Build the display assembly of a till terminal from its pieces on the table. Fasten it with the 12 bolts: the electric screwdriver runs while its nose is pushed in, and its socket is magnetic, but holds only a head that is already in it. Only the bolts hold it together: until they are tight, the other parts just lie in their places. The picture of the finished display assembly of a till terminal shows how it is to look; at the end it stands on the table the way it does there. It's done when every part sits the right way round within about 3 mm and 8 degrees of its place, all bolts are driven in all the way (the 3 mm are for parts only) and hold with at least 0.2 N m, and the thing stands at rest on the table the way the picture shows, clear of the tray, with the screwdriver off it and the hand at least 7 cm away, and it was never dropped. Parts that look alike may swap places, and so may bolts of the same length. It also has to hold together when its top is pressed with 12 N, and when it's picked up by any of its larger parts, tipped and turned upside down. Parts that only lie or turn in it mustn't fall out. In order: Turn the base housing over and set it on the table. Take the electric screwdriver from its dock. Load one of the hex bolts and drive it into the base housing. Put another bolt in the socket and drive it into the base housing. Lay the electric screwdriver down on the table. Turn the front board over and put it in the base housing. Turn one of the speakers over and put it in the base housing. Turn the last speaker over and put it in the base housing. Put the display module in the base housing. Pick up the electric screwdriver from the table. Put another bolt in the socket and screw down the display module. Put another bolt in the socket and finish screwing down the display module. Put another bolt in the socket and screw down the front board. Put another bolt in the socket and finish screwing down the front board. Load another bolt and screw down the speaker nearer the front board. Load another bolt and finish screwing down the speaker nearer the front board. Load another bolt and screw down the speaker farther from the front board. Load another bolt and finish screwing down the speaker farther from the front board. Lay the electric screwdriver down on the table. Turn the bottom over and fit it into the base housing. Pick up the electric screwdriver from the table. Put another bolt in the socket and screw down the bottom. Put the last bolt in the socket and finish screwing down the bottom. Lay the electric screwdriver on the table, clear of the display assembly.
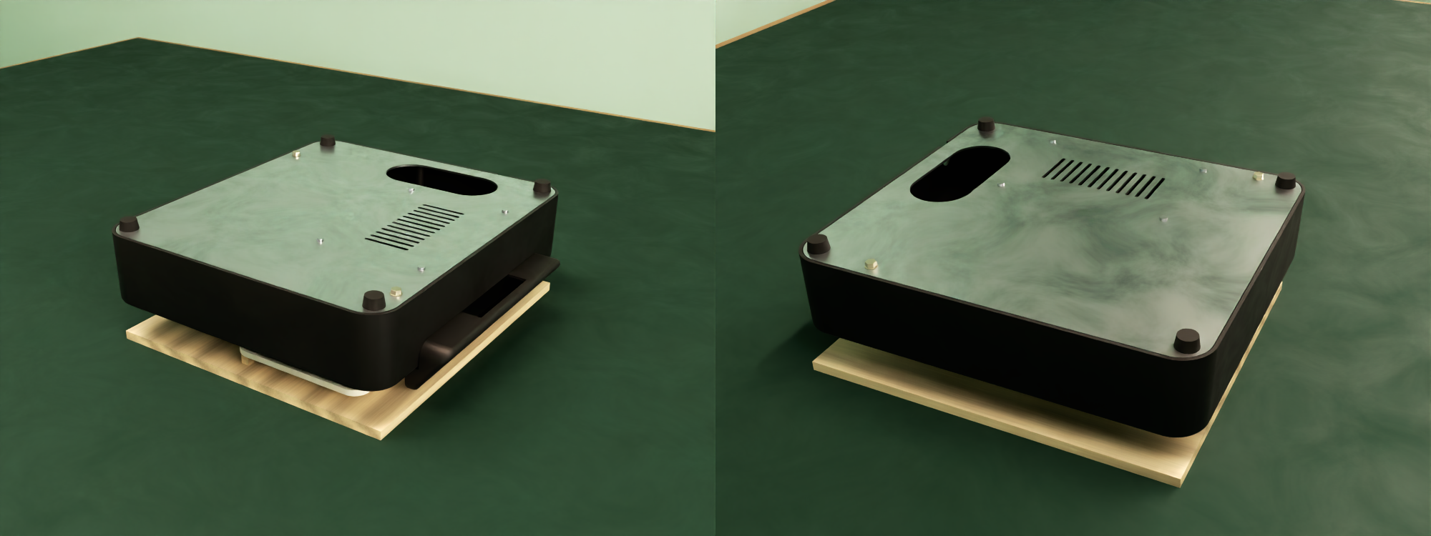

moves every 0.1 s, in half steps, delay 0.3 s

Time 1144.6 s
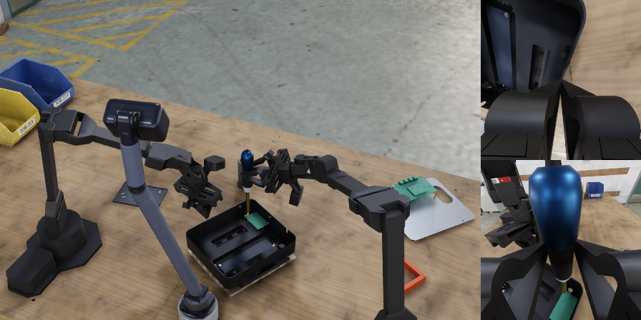C540 R498771565411529534536500593029 L471804553522598500419518556000

R494488501
R494488501
R494488501
hold
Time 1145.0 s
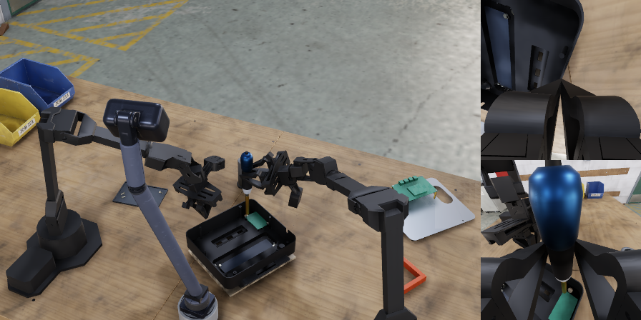C540 R498773565411529534536500593029 L470804553521598500419517556000

R494486499
R494484497
R492482497
hold
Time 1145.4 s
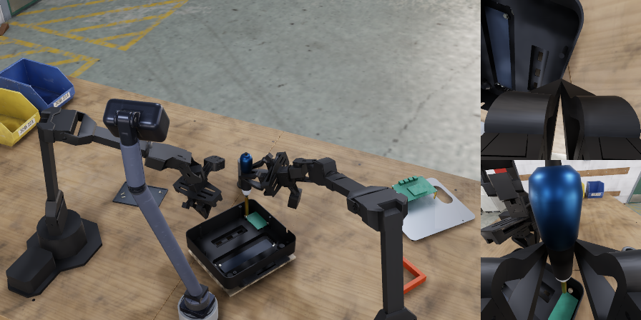C540 R497774565411529534536500593029 L470804553521598500419517556000

R496480502
R501476508
R505474515
R506470517
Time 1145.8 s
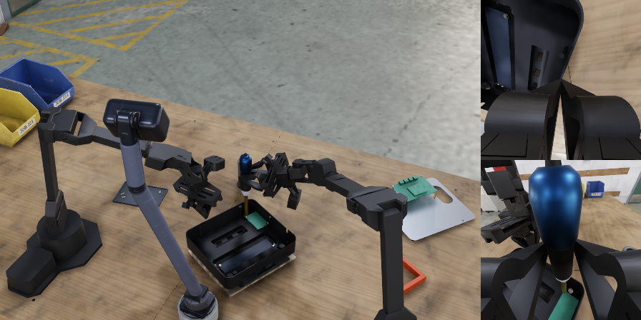C540 R497774565411529534536500593029 L470804553521598500419517556000

R505468515
R497466508
R492466501
R492466501
